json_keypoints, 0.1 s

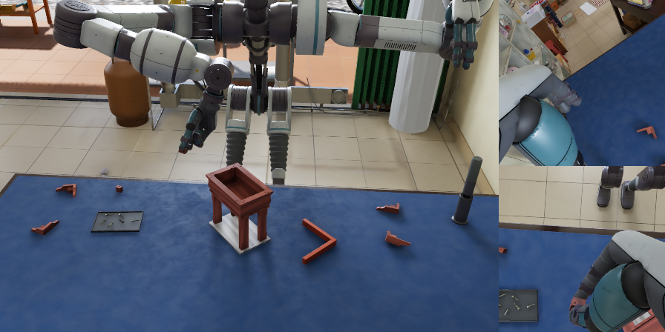R 535 -189 982, 62 -48 -62, -62 18 -76, 0, tips 22 43 153, 25 71 155, 9 56 79. L 505 555 1299, -1 1 -100, -100 0 1, 119, tips 21 14 152, 30 -130 154, 6 -130 154. Base. Camera 1868 103 1803, -83 -6 -55, -7 100 0
{"right": {"points": [461.4, -131.2, 1056.6, 541.6, -191.1, 989.6, 529.2, -187.4, 974.4], "thumb": [22.3, 43.2, 153.4], "index": [24.8, 70.6, 155.1], "middle": [8.7, 56.0, 78.8]}, "left": {"points": [505.7, 554.2, 1419.2, 435.5, 554.9, 1299.6, 574.5, 555.6, 1298.8], "thumb": [21.4, 13.5, 151.9], "index": [29.9, -129.6, 153.6], "middle": [5.8, -130.1, 154.5]}, "base": [0.0, 0.0, 0.000]}

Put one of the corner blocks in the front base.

{"right": {"points": [482.9, -105.1, 1069.7, 551.6, -176.3, 1001.1, 541.8, -168.2, 985.7], "thumb": [23.1, 52.5, 151.1], "index": [25.5, 61.4, 152.1], "middle": [8.7, 56.1, 78.8]}, "left": {"points": [506.0, 554.1, 1419.2, 435.8, 554.7, 1299.6, 574.8, 555.4, 1298.8]}}
